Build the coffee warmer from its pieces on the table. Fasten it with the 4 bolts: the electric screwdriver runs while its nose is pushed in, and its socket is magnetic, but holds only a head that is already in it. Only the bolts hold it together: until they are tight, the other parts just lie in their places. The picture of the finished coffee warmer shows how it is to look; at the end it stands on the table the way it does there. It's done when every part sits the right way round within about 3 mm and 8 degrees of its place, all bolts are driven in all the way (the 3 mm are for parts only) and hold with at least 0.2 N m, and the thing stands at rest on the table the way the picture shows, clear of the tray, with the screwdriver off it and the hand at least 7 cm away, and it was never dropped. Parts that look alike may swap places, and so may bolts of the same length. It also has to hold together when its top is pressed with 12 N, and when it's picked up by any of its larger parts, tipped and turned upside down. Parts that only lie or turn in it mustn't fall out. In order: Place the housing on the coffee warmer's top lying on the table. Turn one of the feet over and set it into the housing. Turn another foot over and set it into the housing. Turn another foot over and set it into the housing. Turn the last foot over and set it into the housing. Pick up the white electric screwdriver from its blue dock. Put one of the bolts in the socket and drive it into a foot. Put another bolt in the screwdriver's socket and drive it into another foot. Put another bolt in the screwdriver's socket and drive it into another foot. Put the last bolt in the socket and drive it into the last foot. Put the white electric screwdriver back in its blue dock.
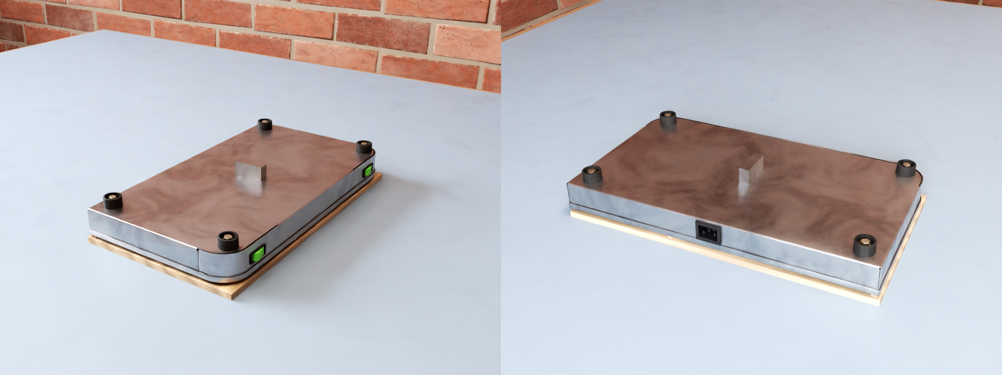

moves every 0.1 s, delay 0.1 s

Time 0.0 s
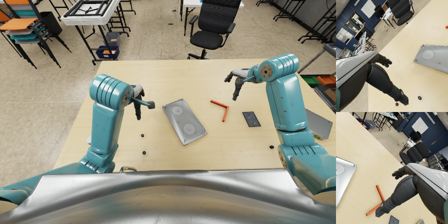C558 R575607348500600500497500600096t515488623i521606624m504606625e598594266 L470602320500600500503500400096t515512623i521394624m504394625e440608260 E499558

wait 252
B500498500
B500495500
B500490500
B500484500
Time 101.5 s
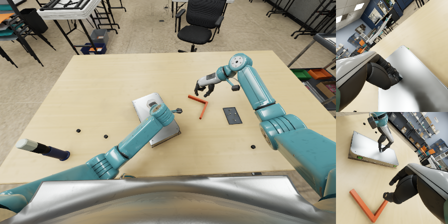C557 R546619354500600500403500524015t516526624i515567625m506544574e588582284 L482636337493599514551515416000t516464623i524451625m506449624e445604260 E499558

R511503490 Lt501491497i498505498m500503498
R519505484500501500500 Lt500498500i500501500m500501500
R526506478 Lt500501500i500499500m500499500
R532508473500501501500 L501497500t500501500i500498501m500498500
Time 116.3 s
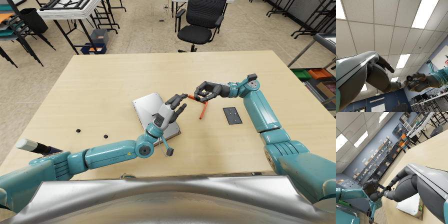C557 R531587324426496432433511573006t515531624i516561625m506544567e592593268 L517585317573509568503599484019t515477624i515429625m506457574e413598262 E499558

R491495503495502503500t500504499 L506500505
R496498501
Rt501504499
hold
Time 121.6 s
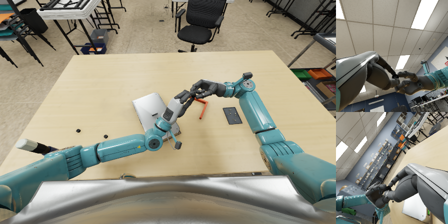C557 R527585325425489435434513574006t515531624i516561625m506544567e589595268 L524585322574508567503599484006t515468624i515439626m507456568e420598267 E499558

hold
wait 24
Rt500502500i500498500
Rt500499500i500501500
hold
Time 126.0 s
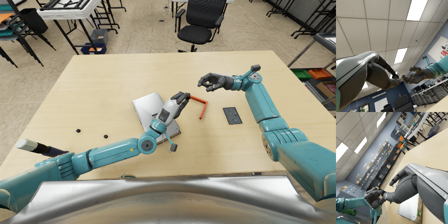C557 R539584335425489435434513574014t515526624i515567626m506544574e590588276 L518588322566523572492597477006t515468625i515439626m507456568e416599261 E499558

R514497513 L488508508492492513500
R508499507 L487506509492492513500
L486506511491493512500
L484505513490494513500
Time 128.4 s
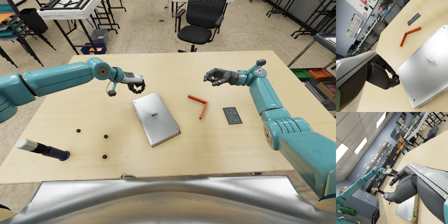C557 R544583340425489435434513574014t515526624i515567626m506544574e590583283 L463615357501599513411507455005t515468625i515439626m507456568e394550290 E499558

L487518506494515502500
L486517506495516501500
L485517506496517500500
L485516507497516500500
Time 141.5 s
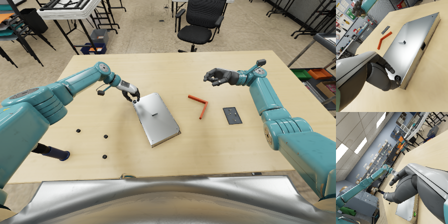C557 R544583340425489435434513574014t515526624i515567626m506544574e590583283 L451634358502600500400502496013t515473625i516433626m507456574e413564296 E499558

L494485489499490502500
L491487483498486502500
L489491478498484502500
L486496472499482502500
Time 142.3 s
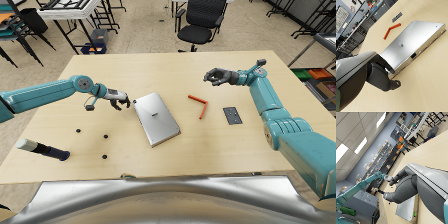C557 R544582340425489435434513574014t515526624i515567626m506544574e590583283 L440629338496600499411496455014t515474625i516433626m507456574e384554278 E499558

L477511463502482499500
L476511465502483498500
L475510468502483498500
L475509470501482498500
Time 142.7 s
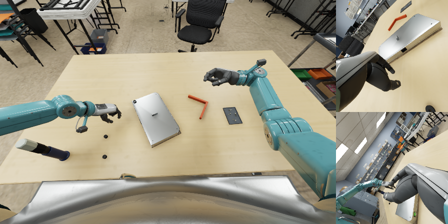C557 R544582340425489435434513574014t515526624i515567626m506544574e590583282 L430633323498600502425500434014t515474625i516433626m507456574e373551262 E499558

L475507472500482498500
L475506475500484498500
L476507478500486498500
L482509484500489499500
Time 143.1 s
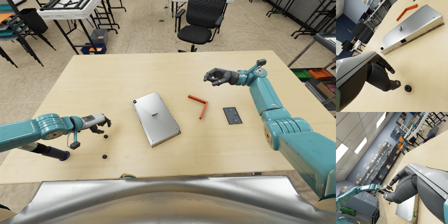C557 R544582340425489435434513574014t515526624i515567626m506544574e590583283 L420636312500600502443502418014t515474625i516433626m507456574e367548248 E499558

L488510489499492499500
L494510494
L497508498500498500500
L500505500
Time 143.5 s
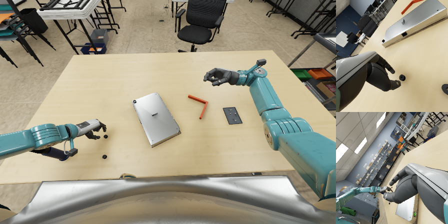C557 R544582340425489435434513574014t515526624i515567626m506544574e590583282 L415640308501600502452502412014t515474625i516433626m507456574e366547243 E499558

hold
L500500500
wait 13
L502502500
L505505499
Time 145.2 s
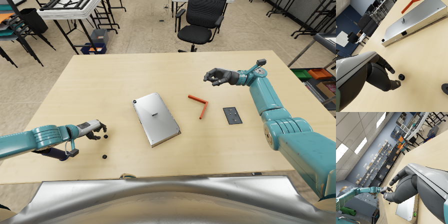C557 R544582340425489435434513574014t515526624i515567626m506544574e590583282 L415641308501600502452502412014t515474625i516433626m507456574e366548243 E499558

L506508499
L505510498
L503510499
L501509500
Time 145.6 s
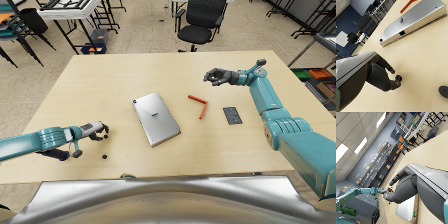C557 R544582340425489435434513574014t515526624i515567626m506544574e590583282 L417643307501600502452502412014t515474625i516433626m507456574e367550244 E499558

L500507500
L500505500
hold
hold
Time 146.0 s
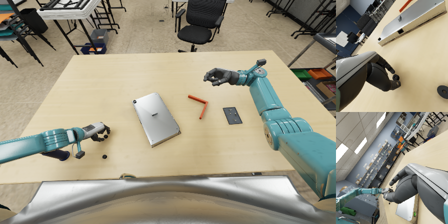C557 R544582340425489435434513574014t515526624i515567626m506544574e590583283 L417646307501600502452503412014t515474625i516433626m507456574e368552245 E499558

hold
hold
hold
hold
Lt501499499
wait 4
Li499500499
hold
Lt502499501
hold
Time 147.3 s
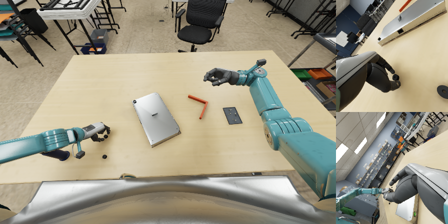C557 R544582340425489435434513574014t515526624i515567626m506544574e590583283 L417646307501600502452502412014t515474624i515433625m507456574e368552245 E499558

L500501500i500500501
L500500499
hold
Lt501499500
hold
Lt500497500i500504500
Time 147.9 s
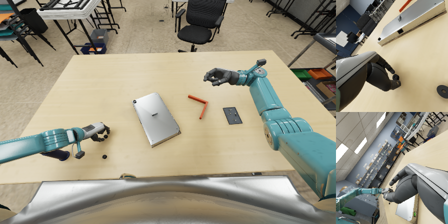C557 R544582340425489435434513574014t515526624i515567626m506544574e590583282 L417646307501600502452502412014t516473625i515433626m507456574e368552245 E499558

Lt500494500i501506500
Lt499498499i500503499
Lt500493498i501506498m500500499
Lt500494498i501506498m500500497
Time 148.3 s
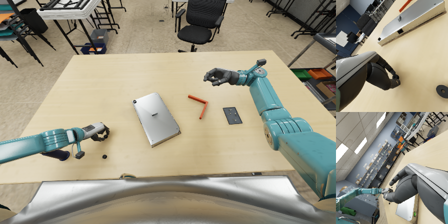C557 R544582340425489435434513574014t515526624i515567626m506544574e590583283 L417646307501600502452502412008t515470624i515437625m507456574e368552245 E499558

hold
Lm500500497
Lm500500497
Lm500500497
hold
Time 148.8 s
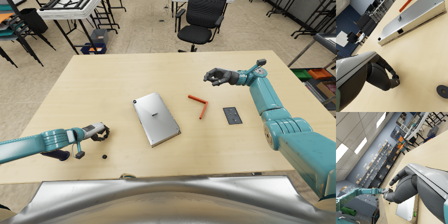C557 R544582340425489435434513574014t515526624i515567626m506544574e590583283 L417646307501600502452502412006t515469624i516439625m507456569e368552245 E499558

hold
Lm500500499
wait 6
Lt501495499
hold
hold
hold
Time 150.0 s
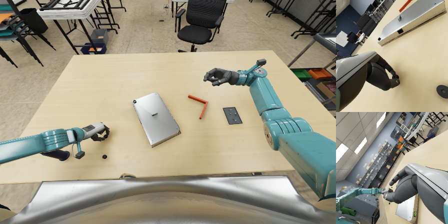C557 R544582340425489435434513574014t515526624i515567626m506544574e590583282 L417646307501600502452502412006t515469624i516439625m507456567e368552245 E499558

hold
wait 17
R500499500500500499500t500497500i500503500 L500499500
R501498499501502498500 L500496500
R502495497502504496500 L501492501499500499500
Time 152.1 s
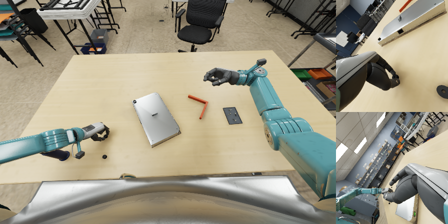C557 R544582340425490435434513574016t515525624i515568626m506544574e590583282 L417646307501600502452502412006t515468624i516439625m507456567e368552245 E499558

R503492494504507494500 L504488502498499498500
R503489492505509491500 L508485504496497497500
R502488490506511489500 L513484507494495494500
R500486489507512488500 L518483510491494491500
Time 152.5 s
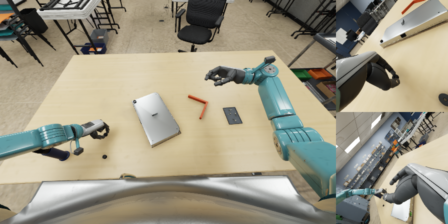C557 R545579338418502443444515581019t515523624i515570626m506544574e596585275 L420641308505600498455500411006t516468624i516439625m507456567e367550245 E499558

R497487487507513489500e525500470 L523483511489493490500e503497517
R493489487507514490500 L525483512488493489500
R488493486507515492500 L526483512488492488500
R482497486507516494500 L526484512487492488500
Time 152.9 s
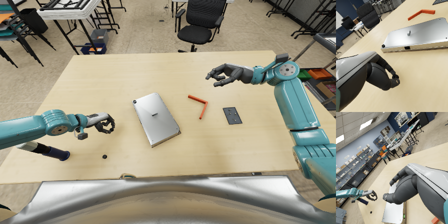C557 R543575333410521461464514592019t515523624i515570626m506544574e606586263 L430633312521596484464492407006t516468624i516439625m507456567e368549251 E499558

R475501486507517497500 L526484512487491488500
R470505487508517500500 L527484512487491488500
R467508487508516504500 L526484512488492488500i500504499
R466511488509515506500 L526484512488492488500
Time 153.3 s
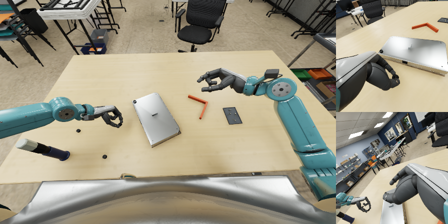C557 R532576329405528487488505599019t515523624i515570626m506544574e608589251 L442626317539587470473479406006t516468624i516439625m507456567e371551258 E499558

R466512491511514507500 L525485511488491488500
R468514493513512506500 L525485511487491488500
R472516495514511506500 L525485512487492488500
R476517496515510505500 L526486512488492488500
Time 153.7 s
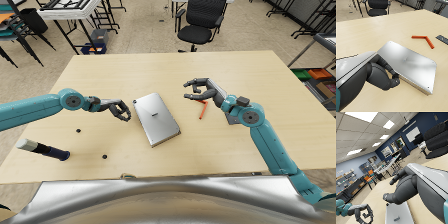C557 R518581326402519510507488599019t515523624i515570626m506544574e596600238 L454619321558572461480466408006t516468624i515439625m507456567e375553265 E499558

R481516498516508504500 L526486512488491488500
R484515499516506503500 L526486511488491488500
R487515501515506503500 L527486511488492488500
R490517503514506502500 L527487511487492488500
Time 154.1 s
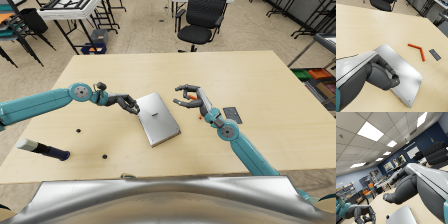C557 R510587326403509524519467592019t515523624i515570626m506544574e591603234 L465612326574553458484453413006t516468624i515439625m507456567e379556271 E499558

R492518503515506501500 L527486511487491488500e512505514
R492518502517505502500 L526486510488491488500
R491519501518504502500 L526486509488491488500
R491519502518504502500 L524487509488492489500
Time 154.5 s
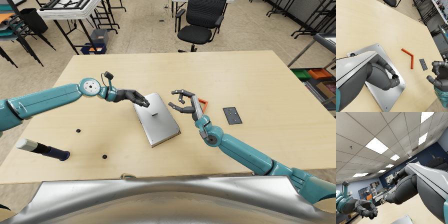C557 R506595327406501533528447580019t515523624i515570626m506544574e598598246 L477606330586531460485440421006t516468624i515439625m507456567e384559277 E499558

R489517504516504502500 L522488508489493490500
R488513505513503502500 L519490507491494492500
R487509505509502501500 L514493505494496494500
R488505505505501500500 L508496503497497496500
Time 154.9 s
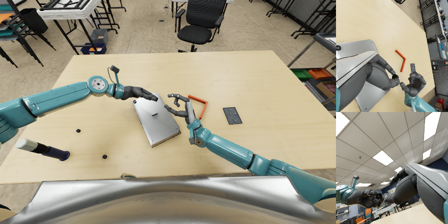C557 R502601329407491537533432565019t515523624i515570626m506544574e589601254 L486600333593513465483431430006t516468624i515439625m507456567e389562280 E499558

R490502504
R494500503
R497500502 Lt500496499
L500500500
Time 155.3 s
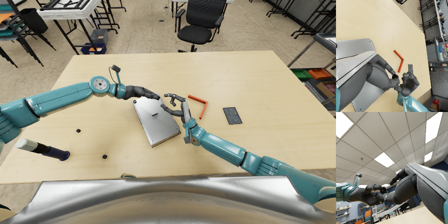C557 R498602330408490537533430563019t515523624i515570626m506544574e584602256 L488600334594510466483430431006t516468624i515439625m507456567e390563281 E499558

R500500500
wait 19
Rt500503500i500497500
R499499501t501505499i501495499m500500499
R497499501t501506499i501494499m500500497
R493498502t500501500i500499500m500499500
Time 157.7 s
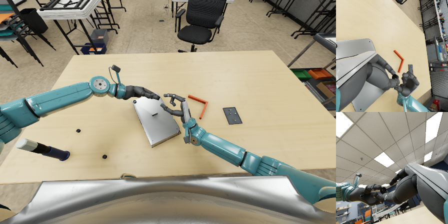C557 R498602331408490537533430563016t515525624i515568626m506544574e584602256 L488600334594511466483430431006t515468624i515439625m507456567e390563281 E499558

R490497502m500500501
R490497503
R490497504
R492498503
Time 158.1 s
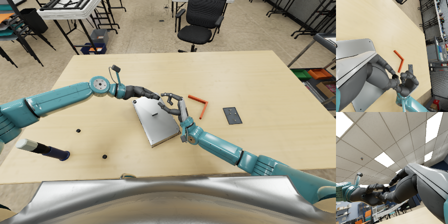C557 R494601332408490537533430563013t515527624i515567626m506543574e581602257 L488600334594511466483430431006t515468624i515439625m507456567e390563281 E499558

R495499502
R497500501
hold
R500500500
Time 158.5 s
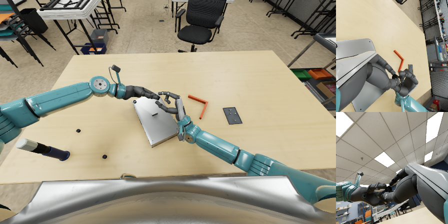C557 R492600333408490537533430563014t515527624i515567626m506544574e579603258 L488600334594511466483430431006t515468624i515439625m507456567e390563281 E499558

Rt500502500i500497500
Rt500505500i500495500 Li501505499
Ri500494500
Rt500505500i500494500
Rt500499500i501494500
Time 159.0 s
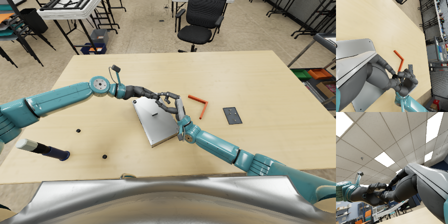C557 R492600333408490537533430563008t515530624i515562626m506544574e579603258 L488600334594511466483430431006t515468624i516439625m507456567e390563281 E499558

Rt500501499i500498499
Rt500505498i501495498m500500498
Rm500500497
hold
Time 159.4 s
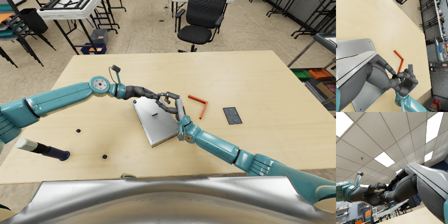C557 R492600333408490537533430563007t515530624i516560625m506544574e579603258 L488600334594511466483430431006t515468624i516439625m507456567e390563281 E499558

Rm500500497
Rt501505499m500500497
Rm500500497
Rm500500497
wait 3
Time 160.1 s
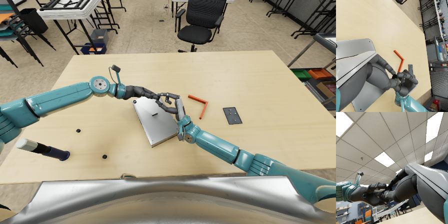C557 R492600333408490537533430563006t515531624i516560625m506544568e579603258 L488600334594511466483430431006t515468624i516439625m507456567e390563281 E499558

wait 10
Lt501497500
hold
hold
Lt501495499i500504499
hold
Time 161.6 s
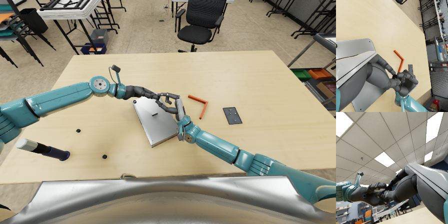C557 R492600333408490537533430563006t515531624i516560625m506544568e579603258 L488600334594511466483430431006t516469625i516439625m507456567e390563281 E499558

hold
hold
hold
hold
hold
hold
hold
Lt500496499
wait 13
Lt500497499i500503499
Lt500499500i500501500
Lt500501500i500499500
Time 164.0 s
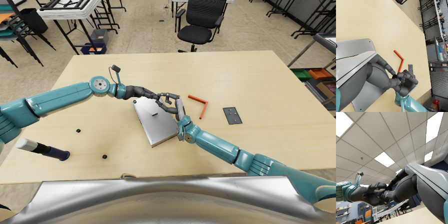C557 R492600333408490537533430563006t515531624i516560625m506544568e579603258 L488600334594511466483430431006t515469624i515439625m507456567e390563281 E499558

Lt500501500i500499500
Lt500502500i500498500
Lt500503500i500497500
Lt500504500i500496500
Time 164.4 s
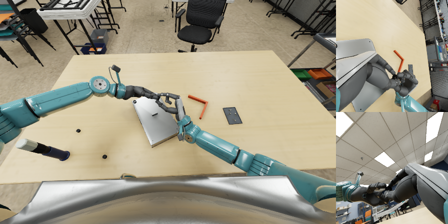C557 R492600333408490537533430563006t515531624i516560625m506544568e579603258 L488600334594511466483430431008t515470625i515438625m507456567e390563281 E499558

Li500496500m500500502
hold
Lm499499504
hold
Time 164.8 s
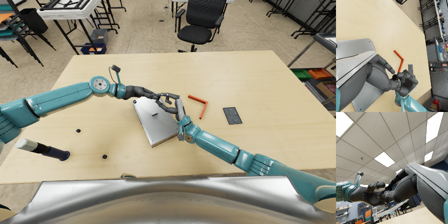C557 R492600333408490537533430563006t515531624i516560625m506544568e579603258 L488600334594511466483430431014t515474625i516433625m507456569e390563281 E499558

R501500499 L497500501m500500502
R503500499 L494500502m500500502
R506501502500499499500 L489500502500501502500
R508502507499498497500 L486501500502501504500m500500502
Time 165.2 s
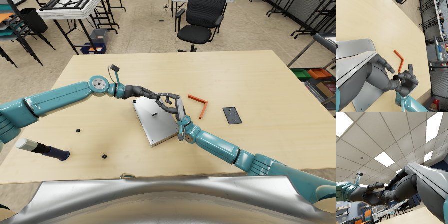C557 R492600332408490537533430563006t515531624i516560625m506544568e580603258 L487600334594511466483430431015t515474625i516433625m506456572e389563280 E499558

R511504514498496494500 L483504495505502507500
R512505520497494492500t501505499 L480507490506503509500
R512506524495493488500 L480510485508504512500m500501501
R509506525494493486500 L480512481509505514500e485482490
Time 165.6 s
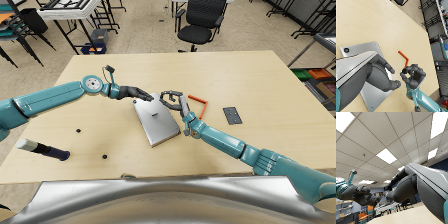C557 R496602337405498532524429567006t515531624i516560625m506544568e585599263 L479602333591521465487433427015t515474625i516433625m506456573e385560278 E499558

R506505521494495484500 L481512479510506515500
R503505516493496483500t501504499 L480512479511506516500
R501505512492497483500 L480514478511506515500
R499505510492498484500 L479515477510506515500
